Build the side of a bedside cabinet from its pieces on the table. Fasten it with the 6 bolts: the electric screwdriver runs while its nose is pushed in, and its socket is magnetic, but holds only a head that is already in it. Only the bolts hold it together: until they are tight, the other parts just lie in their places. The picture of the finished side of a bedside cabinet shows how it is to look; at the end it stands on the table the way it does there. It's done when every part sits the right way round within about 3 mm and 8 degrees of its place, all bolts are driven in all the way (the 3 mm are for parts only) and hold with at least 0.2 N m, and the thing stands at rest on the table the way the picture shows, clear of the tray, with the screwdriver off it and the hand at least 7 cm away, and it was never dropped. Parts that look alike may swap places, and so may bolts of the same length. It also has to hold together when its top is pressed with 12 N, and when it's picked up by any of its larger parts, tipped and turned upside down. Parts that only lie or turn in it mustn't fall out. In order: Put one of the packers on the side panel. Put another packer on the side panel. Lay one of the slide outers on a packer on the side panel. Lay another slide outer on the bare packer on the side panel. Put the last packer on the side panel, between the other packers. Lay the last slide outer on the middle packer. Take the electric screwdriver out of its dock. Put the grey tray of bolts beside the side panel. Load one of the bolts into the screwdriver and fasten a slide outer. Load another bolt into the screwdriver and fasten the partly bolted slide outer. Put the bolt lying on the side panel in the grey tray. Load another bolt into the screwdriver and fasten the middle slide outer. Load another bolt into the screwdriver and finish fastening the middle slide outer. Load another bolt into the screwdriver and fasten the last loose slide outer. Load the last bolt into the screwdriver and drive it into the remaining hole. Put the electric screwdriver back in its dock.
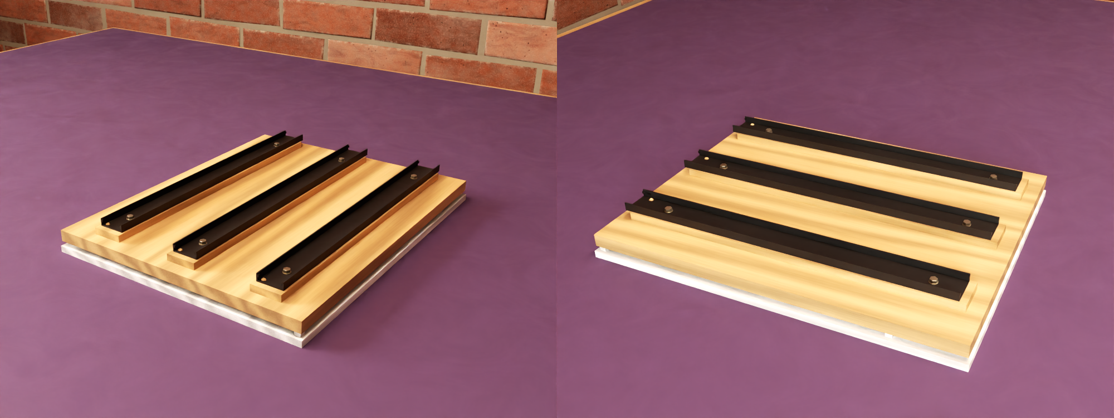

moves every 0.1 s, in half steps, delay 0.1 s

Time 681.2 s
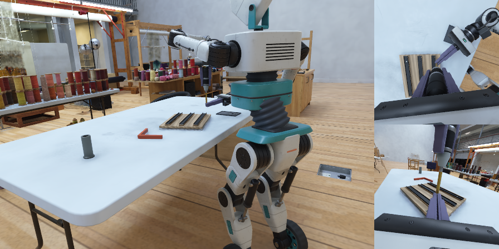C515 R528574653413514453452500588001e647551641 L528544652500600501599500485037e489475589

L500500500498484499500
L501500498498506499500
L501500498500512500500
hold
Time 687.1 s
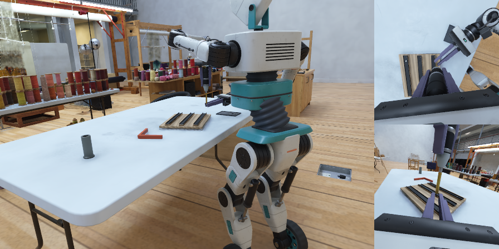C515 R528575653413514453452500588013e647551641 L528544652500600501599500489037e490476589

R522498511
R525498513
R525500513
R520502510
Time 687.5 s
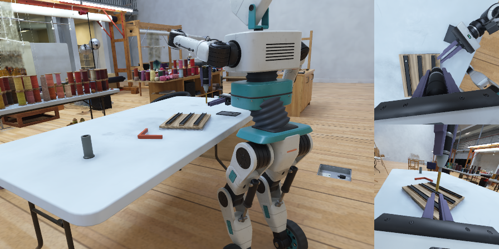C515 R533574656413514453452500588013e649551641 L528544652500600501599500489037e490476589

R513500506
hold
hold
R500500500
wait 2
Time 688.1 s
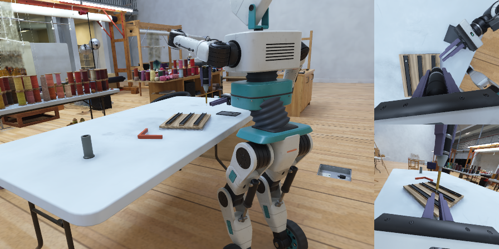C515 R536574657413514453452500588013e651550641 L528544652500600501599500489037e490476589

hold
hold
hold
hold
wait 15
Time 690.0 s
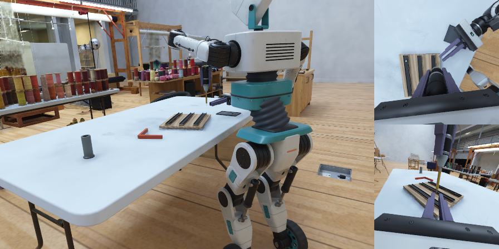C515 R536574657413514453452500588013e651550641 L528544652500600501599500489037e490476589

hold
hold
hold
hold
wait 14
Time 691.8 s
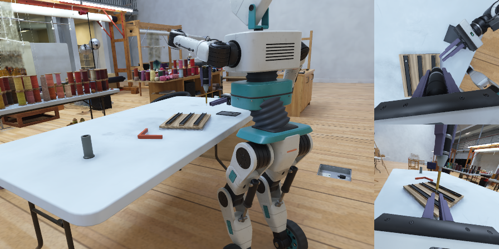C515 R536574657413514453452500588013e651550641 L528544652500600501599500489037e490476589

hold
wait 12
R498498499504500500500 L494498494
R499496497514498499500 L486500489
R499494495527494498500 L471500478
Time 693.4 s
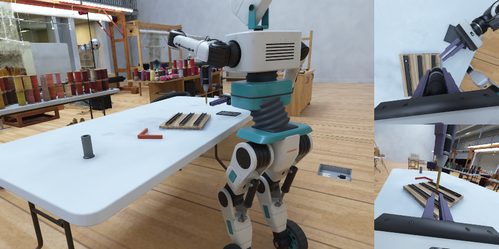C515 R535574657413515453452499588013e651550641 L528544652500600501599500489037e489476589

R494490494542490497500 L457502467e462494466
R494486491553486497500 L443504459
R495482490563480496500 L432504450
R493482489568476496500 L425504446
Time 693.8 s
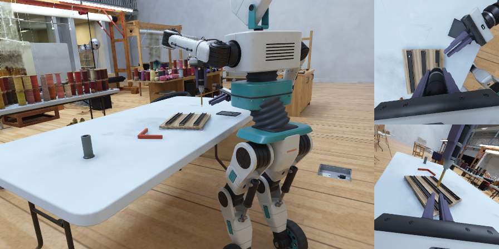C515 R534572656417530454446474580013e653546645 L519545645500600501599500489037e481475582

R492480490567472494500 L425506446
R495480490565468493500 L428506445498502499500
R495480490562464493500 L428506445
R496484488559460491500 L426506444e465506430
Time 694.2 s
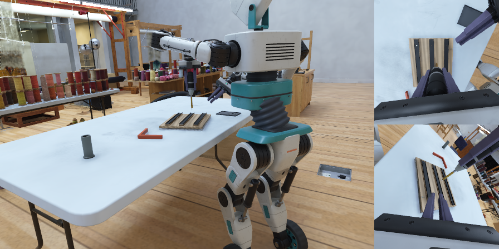C515 R533568654428556460431443545013e651536652 L502547633500600501599500489037e469477567

R496490491557456490500 L426506444499500502500
R496500491554454488500 L426506444
R496510491550452486500 L425506446
R496520491549448485500 L431506449
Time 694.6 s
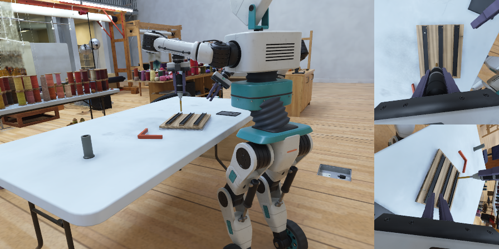C515 R532566651445577468420440493013e642527658 L486549621500600501599500488037e462480550

R496526491545446483500 L437508453
R498528492542444481500 L449512460500502500500
R497530493538442479500 L464514471
R498530492534442479500 L480512483
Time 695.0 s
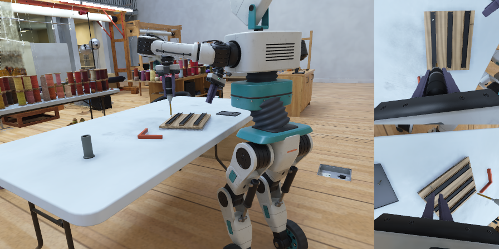C515 R531572650467592480428462442013e629520659 L472551610501600501599500488037e458484537

R498528492531440476500 L492510493
R500524493526444476500 L498504499e500494500
R499520495522450478500
R499516495515462483500 L500496500
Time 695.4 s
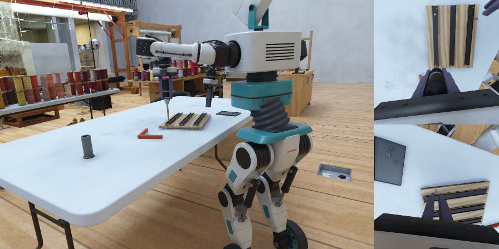C515 R531578648490599493458490410013e613514656 L469554608500600501599500487037e458485535

R499510497510474487500 L500498500
R499504497504486493500
R501502498
hold
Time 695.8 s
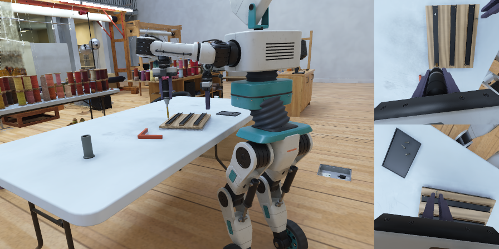C515 R531580647501600500479501402013e605512653 L469554608500600501599500487037e458484535

R500500500502500501500
hold
R500500500500500500500
hold
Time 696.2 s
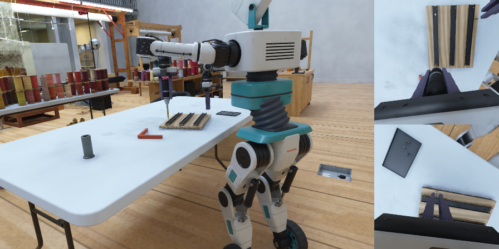C515 R531580647501600501479501402013e605512653 L469554608500600501599500487037e458484535

hold
hold
hold
hold
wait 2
